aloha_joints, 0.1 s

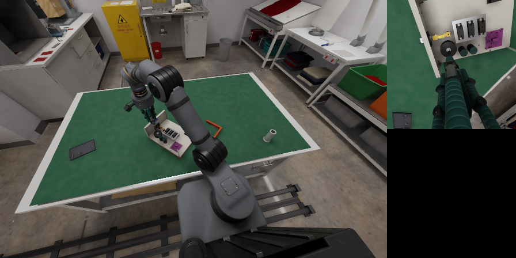R joints -17 -17 37 76 -24 80 28, 565 284 180, 0 -2 -100, -27 -96 1, 31. Torso joints 706. Base. Camera 13 153 772, 58 -13 -80, -22 -98 0
[-0.298, -0.305, 0.645, 1.319, -0.419, 1.396, 0.485, 0.24, 0.706, 0.000, 0.000, 0.000]

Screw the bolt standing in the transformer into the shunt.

[-0.293, -0.310, 0.643, 1.341, -0.415, 1.364, 0.500, 0.01, 0.707, 0.000, 0.000, 0.000]
